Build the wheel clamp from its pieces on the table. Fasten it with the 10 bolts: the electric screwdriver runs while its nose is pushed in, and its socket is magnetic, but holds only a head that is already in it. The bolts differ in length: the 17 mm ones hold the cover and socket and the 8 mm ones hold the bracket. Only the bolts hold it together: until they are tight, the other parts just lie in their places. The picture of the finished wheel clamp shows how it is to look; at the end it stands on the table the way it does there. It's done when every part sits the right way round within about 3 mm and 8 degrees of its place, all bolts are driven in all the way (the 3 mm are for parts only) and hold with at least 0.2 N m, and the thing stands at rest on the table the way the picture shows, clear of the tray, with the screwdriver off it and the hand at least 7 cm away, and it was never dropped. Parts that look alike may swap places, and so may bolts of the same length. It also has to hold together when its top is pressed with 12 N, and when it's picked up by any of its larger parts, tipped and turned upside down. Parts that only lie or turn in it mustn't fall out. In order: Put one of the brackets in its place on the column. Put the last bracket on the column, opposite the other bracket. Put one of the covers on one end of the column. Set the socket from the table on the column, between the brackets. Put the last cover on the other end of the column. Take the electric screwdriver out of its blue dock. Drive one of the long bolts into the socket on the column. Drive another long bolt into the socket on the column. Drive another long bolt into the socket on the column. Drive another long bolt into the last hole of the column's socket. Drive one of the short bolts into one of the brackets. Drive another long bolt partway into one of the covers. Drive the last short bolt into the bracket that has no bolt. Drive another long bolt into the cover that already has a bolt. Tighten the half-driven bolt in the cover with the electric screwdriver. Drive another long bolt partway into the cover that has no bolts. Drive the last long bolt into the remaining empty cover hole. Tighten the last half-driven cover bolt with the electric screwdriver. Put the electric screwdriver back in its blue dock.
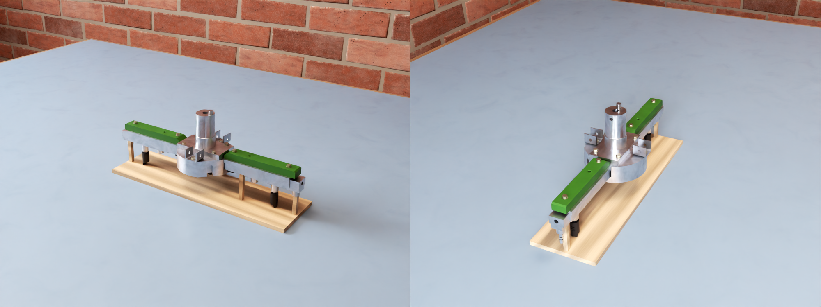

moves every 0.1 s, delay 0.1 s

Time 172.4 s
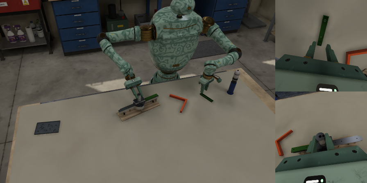C542 R498758523542553426414499450027e433701615 L616776560500600501423501437034e672725605

R501504501
R500501501
hold
hold
hold
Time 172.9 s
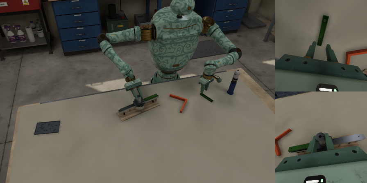C542 R498761523542553426414499450027e433702614 L615776560500600501423501437034e672725605

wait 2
R500500501
R500501501
R500502501
hold
R500501501
R500502501
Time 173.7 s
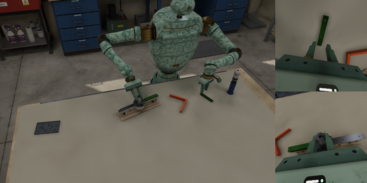C542 R498762523542553426414499450027e433703614 L615776560500600501423501437034e672725605

hold
R500502501
R500500500
hold
hold
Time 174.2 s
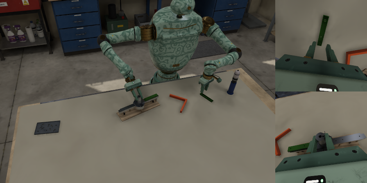C542 R498762523542553426414499450027e433704614 L616776560500600501423501437034e672725606

hold
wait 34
R500500501500500500517
hold
hold
hold
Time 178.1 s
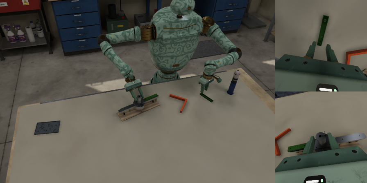C542 R498762523542553427414499450044e433704614 L616776560500600501423501437034e672725605

R499498502
R498496505
R496493510
R492489515
R491487517
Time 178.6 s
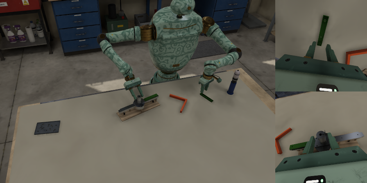C542 R497760526542553426414499450044e433703617 L616776560500600501423501437034e672725605

R492489513
R495493508
hold
hold
hold
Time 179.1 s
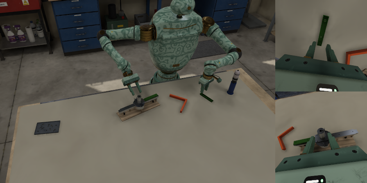C542 R494757531542553426414499450044e432701625 L616776560500600501423501437034e672725605

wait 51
L501503500
L502509500
L503517500
L503523501
L502522501500499500500
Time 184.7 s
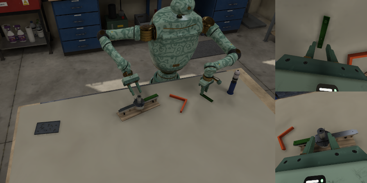C542 R494757531542553426414499450044e432701625 L616781560500600501423501437034e672727607

L501516501
L500509500
hold
hold
hold
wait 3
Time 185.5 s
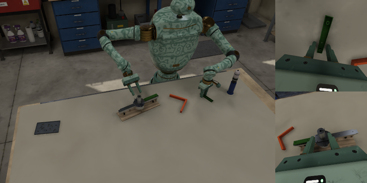C542 R494757531542553426414499450044e432701625 L617787560500600501423501436034e671732608

hold
hold
hold
L500500501500500500466
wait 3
L500498500
L500493500
L500485500
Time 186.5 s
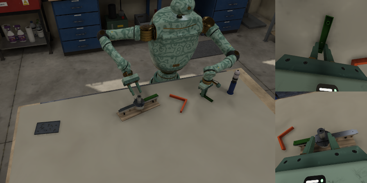C542 R494757531542553426414499450044e432701625 L617787560500600501423501436017e671732608

L500476500
L501470500
L500474501
L499482502
L499491501
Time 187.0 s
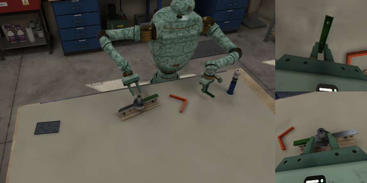C542 R494757531542553426414499450044e432701625 L617776560500600501423501436017e673724606

hold
hold
hold
L500499501
hold
hold
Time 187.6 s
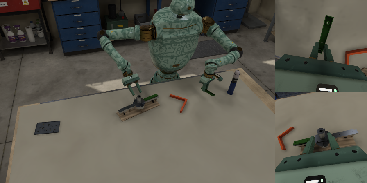C542 R494757531542553426414499450044e432701625 L617774561500600501423501436017e673723605

hold
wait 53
R500499500500500500490
R501495502501497503500 L494497500500498503500
R503488503503492507500 L486492501501495509500
R508484506504486510500 L477487502502491515500
